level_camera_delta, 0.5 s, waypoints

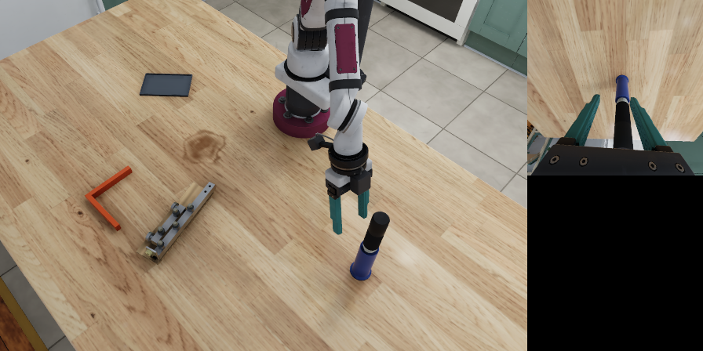R 169 766 461, 14 96 -25, 82 3 57, 56. Camera 940, 0 80 60, 100 0 0

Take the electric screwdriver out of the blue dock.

R541514477491502489500
